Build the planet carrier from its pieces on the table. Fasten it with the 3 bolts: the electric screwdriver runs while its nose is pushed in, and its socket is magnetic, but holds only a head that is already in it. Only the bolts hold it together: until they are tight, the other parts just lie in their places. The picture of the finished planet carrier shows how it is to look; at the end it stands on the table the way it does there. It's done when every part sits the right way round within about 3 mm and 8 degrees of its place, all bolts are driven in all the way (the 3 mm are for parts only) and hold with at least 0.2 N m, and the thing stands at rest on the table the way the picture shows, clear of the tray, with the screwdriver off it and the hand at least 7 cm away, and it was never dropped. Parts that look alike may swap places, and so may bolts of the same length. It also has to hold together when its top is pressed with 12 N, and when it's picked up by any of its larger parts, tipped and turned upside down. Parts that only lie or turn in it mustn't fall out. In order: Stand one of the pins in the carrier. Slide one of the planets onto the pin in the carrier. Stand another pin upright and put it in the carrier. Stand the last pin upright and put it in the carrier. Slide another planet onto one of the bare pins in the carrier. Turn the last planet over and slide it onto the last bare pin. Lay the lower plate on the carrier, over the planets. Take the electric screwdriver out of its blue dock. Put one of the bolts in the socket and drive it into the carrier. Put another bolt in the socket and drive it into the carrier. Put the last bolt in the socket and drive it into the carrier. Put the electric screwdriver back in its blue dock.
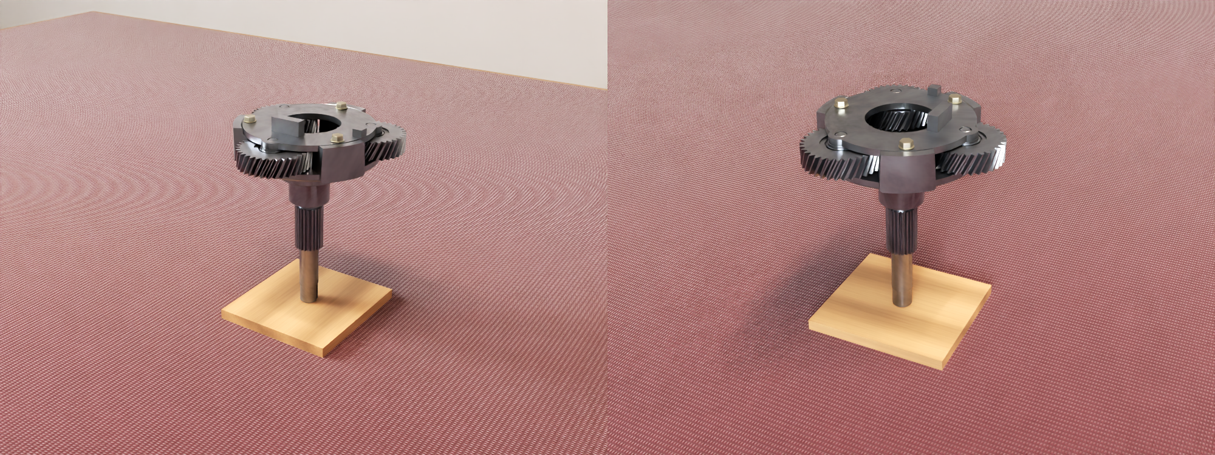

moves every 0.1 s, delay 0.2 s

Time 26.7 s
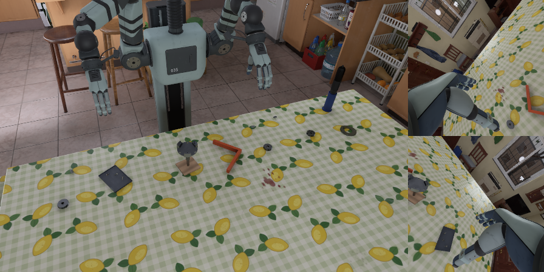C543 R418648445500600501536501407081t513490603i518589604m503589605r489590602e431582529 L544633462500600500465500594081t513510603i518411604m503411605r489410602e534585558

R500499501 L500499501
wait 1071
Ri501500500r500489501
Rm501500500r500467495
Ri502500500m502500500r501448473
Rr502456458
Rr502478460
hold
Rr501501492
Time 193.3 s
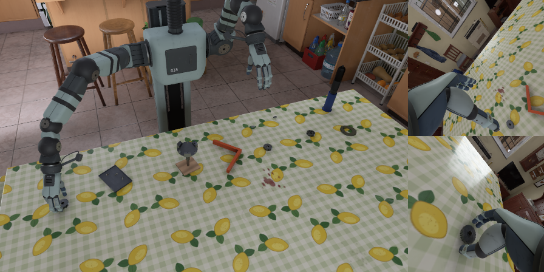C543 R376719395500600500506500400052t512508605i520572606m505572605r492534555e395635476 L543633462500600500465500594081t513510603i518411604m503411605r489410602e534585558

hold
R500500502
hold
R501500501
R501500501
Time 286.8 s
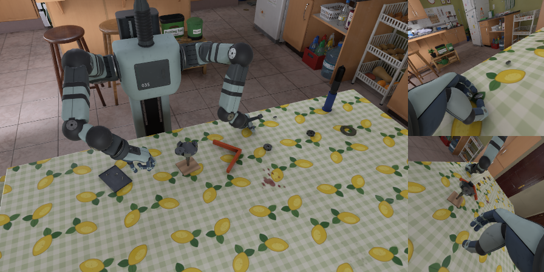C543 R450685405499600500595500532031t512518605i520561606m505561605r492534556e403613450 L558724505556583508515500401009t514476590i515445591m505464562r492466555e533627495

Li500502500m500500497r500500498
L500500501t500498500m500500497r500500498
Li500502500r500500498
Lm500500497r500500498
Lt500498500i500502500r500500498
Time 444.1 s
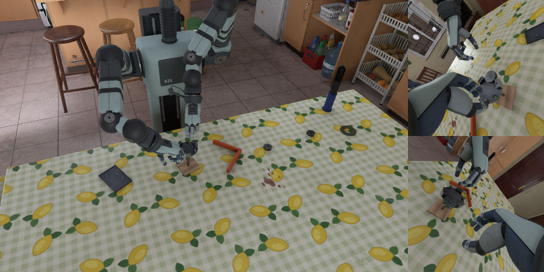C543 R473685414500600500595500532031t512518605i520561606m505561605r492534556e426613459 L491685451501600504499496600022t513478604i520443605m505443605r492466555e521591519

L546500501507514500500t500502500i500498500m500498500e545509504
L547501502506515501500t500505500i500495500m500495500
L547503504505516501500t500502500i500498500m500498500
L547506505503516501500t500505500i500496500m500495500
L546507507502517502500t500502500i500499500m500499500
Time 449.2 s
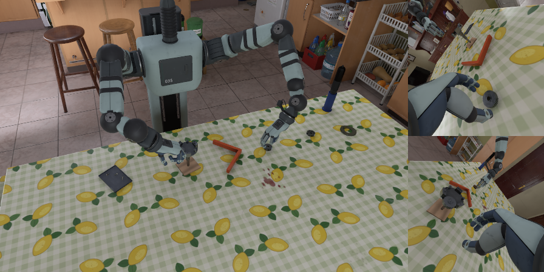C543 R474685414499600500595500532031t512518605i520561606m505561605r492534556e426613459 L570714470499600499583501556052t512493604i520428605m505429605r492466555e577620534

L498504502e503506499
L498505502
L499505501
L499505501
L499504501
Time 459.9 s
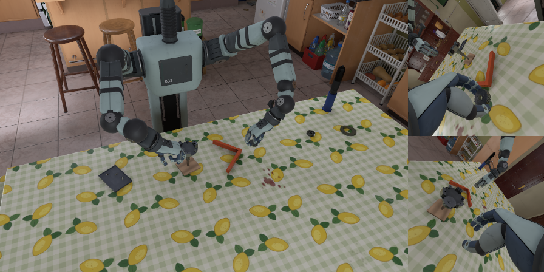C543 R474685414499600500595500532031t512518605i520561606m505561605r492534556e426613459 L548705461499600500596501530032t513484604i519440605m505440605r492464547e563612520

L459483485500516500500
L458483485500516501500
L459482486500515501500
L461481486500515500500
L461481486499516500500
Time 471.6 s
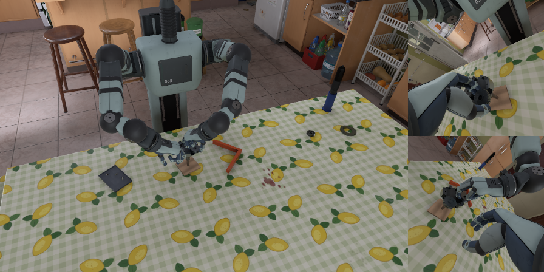C543 R474685414500600500595500532031t512518605i520561606m505561605r492534556e426613459 L493693439500600504590501456032t513484605i520440605m506440604r492464547e531626490

hold
Lt501482496m500508498
Lt501481496
hold
Lt501483496
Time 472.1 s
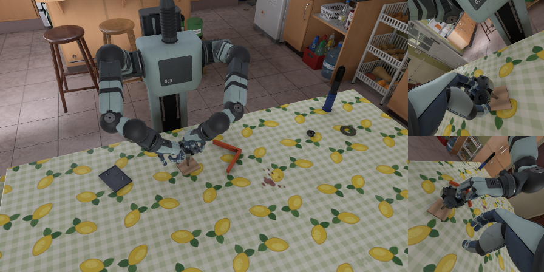C543 R474685414500600500595500532031t512518605i520561606m505561605r492534556e426613459 L493693439501600504590501456032t513484605i520440605m505440605r492464547e530627490

Lt501484497m500507498
Lt501485497i499508498
Lt501486497
Lm500506498
Lt501485497
Lt501483496
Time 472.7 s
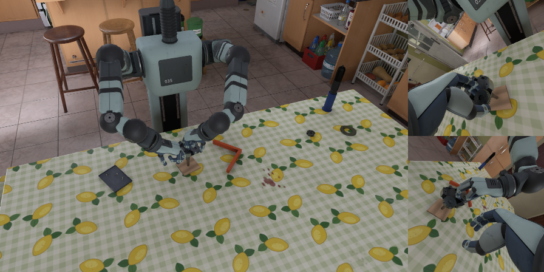C543 R474685414500600500595500532031t512518605i520561606m505561605r492534556e426613459 L493693439500600504590501456032t513484605i520440605m505440605r492464547e530627490

Lt501482496m500507498
hold
Li499509498
hold
hold
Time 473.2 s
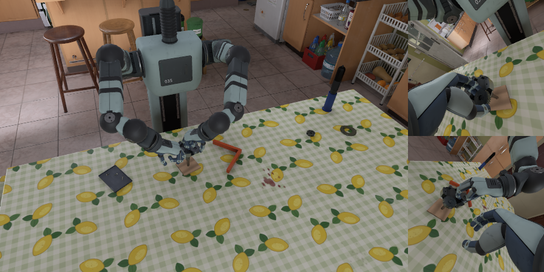C543 R474685414500600500595500532031t512518605i520561606m505561605r492534556e426613459 L493693439500600504590501456032t513484605i520440605m505440605r492464547e530627490

hold
hold
Lt501483496
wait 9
Lm501508497
hold
hold
hold
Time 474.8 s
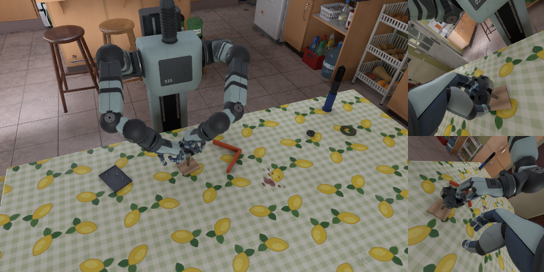C543 R474685414500600500595500532031t512518605i520561606m505561605r492534556e426613459 L493693439500600504590501456032t513484605i520440605m505440605r492464547e530627490

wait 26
Lt502483496
hold
hold
L500500501t501482496
L500500501501500498500t501481496
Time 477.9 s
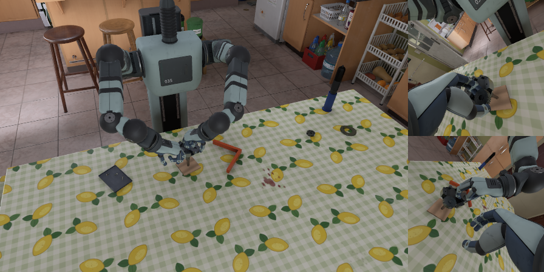C543 R474685414500600500595500532031t512518605i520561606m505561605r492534556e426613459 L493693439500600504590501456032t514484605i520440605m506440605r492464547e530627490

L500500501502500497500
L500501501503500497500t501482496
L500501501502500497500t500483496
L500501501t500484496
L500501501m499507498
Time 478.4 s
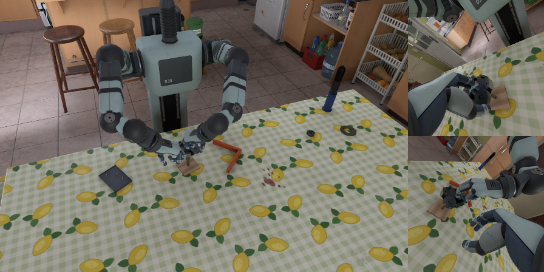C543 R474685414500600500595500532031t512518605i520561606m505561605r492534556e426613459 L493694439504600507590499456032t514484605i520440605m506440605r492464547e529629489

Lt501483496
L501500502t501481495m499508497
L501501502t501480495i498510498m500509497
hold
L500501502
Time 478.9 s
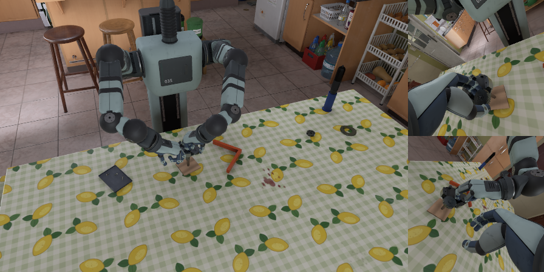C543 R474685414500600500595500532031t512518605i520561606m505561605r492534556e426613459 L493695439505600507590498456031t513483604i520440605m505440605r492464547e528629488

L500501502
L500501502
Lt501481496
L500501501
Lt501482496m500508498
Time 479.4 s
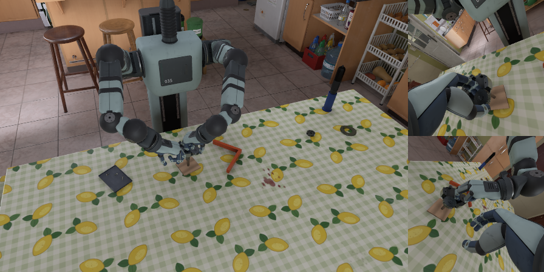C543 R474685414500600500595500532031t512518605i520561606m505561605r492534556e426613459 L493695439505600507590498456031t513484604i519440605m505441604r492464547e528629488

Lt501482496i499509498
L501501501t501483496m500507498
L502500501i499508498
hold
L501501502t501481496i499509498
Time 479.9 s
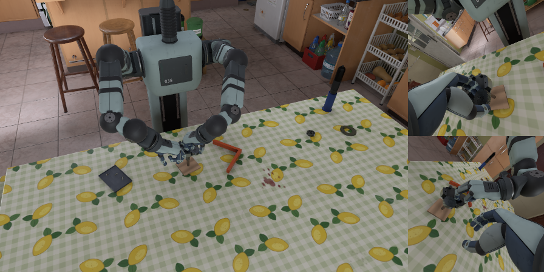C543 R474685414500600500595500532031t512518605i520561606m505561605r492534556e426613459 L493695439505600507590499456032t513484605i519440605m505440604r492464547e528630488

Lt501480495i499510498m500509498
hold
L500500502
hold
L499501502t501481496
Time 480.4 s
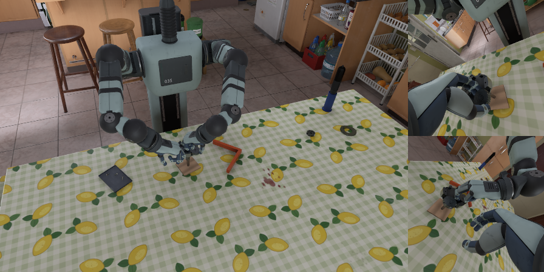C543 R474685414500600500595500532031t512518605i520561606m505561605r492534556e426613459 L493695439505600507590499456031t513484605i519440605m505440604r492464547e528630488

L500501501t500482496m500508498
hold
L501500501t500483496i499508498m500507498
Lt500484496m500506498
Lt500485497
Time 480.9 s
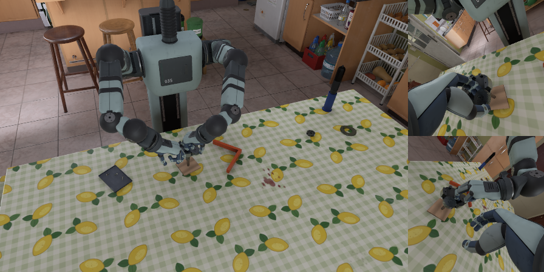C543 R474684414500600500595500532031t512518605i520561606m505561605r492534556e426613459 L493695439505600507590499456031t513484605i519440605m505441604r492464547e528630488

Lt501483496m500507498
Lt501480495i499510498m500508498
Lm500509498
hold
Lt501480495
hold
Lt501482496m500508498
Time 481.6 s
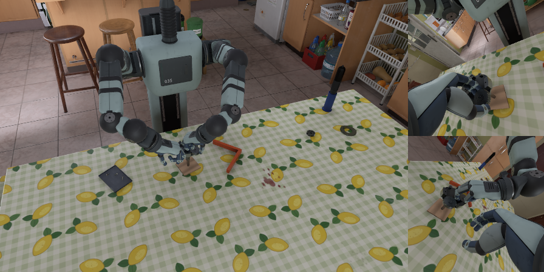C543 R474685414500600500595500532031t512518605i520561606m505561605r492534556e426613459 L493695439505600507590499456031t513483604i520440605m505440604r492464547e528630488

hold
Lt501483496
hold
Lt501482496i499509498
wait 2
Lt501483496i498509498
Lm500507498
hold
Lt501482496
Lt501481496i499510498m500508498
hold
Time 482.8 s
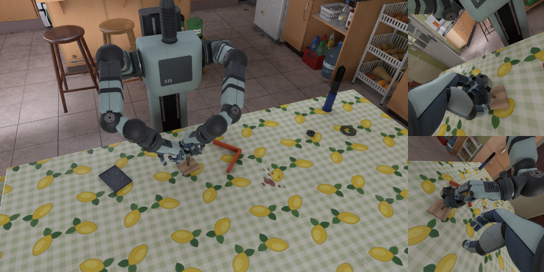C543 R474685414500600500595500532031t512518605i520561606m505561605r492534556e426613459 L493695439505600507590499456031t513483605i520440605m506440604r492464547e528630488

hold
Lt501482496
Lt501484496i499509498m500507498
hold
Lt500485497
Lt500484497
Lt501482496
hold
hold
hold
hold
hold
Lt501483496
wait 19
Lm500507499
hold
hold
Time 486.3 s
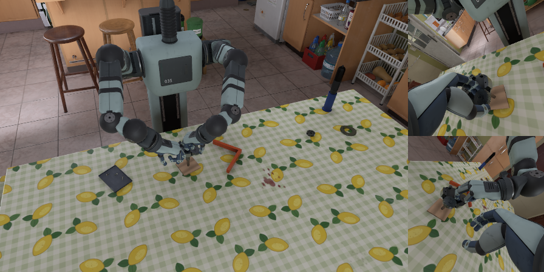C543 R474685414500600500595500532031t512518605i520561606m505561605r492534556e426613459 L493695439505600507590499456031t513484605i520440605m506440604r492464547e528630488

Lt501484497
Lt501485497m500506499
hold
Lt501486497i499508498
hold
Lt501485497
Lt501484496
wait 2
Lt501482496i498510498m500507498
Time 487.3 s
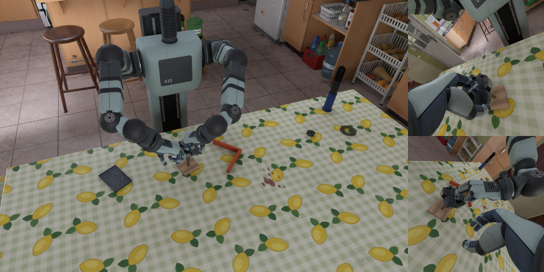C543 R474685414500600500595500532031t512518605i520561606m505561605r492534556e426613459 L493695439505600507590499456032t513484605i520440605m506440605r492464547e528630488

Lt501481496
Lm500508498
hold
Lt501482496m500507498
Lt501483496
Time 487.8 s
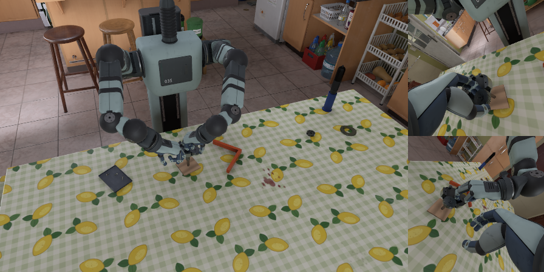C543 R474685414500600500595500532031t512518605i520561606m505561605r492534556e426613459 L493695439505600507590499456031t513484605i519439605m506440605r492464547e528630488

Lt500485497i499509498m500506499
Lt500493499i500504499m500503499
Lt501500500i500499500m500500501
Lt500501500m500499500
hold
Li500499500m500498500
Lt500501500i500498500m500498500
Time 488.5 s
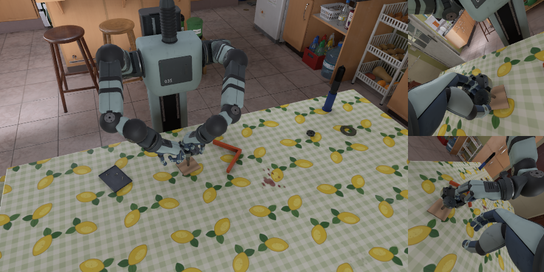C543 R474685414500600500595500532031t512518605i520561606m505561605r492534556e426613459 L493695439505600507590499456035t514486605i519438605m505439604r492464547e528630488

Lt500505500i500495500m500494501r500500501
Lt499505500i500495500m500492501r500501504
Lt499503500m500491501r500502505
Li500499500m500492501r500502506
Lt500499500m500493502
